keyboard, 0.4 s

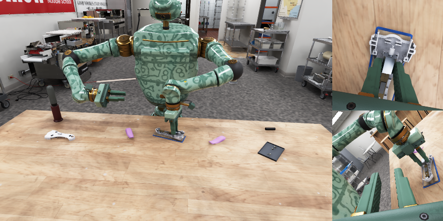R -206 383 901, 100 0 -8, -7 50 -86, 22. L 46 528 825, 7 100 -3, -37 0 -93, 19. Base. Camera 1326, 0 45 89, 100 -1 0

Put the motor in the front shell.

L> d1 f2 i1 j3 x19
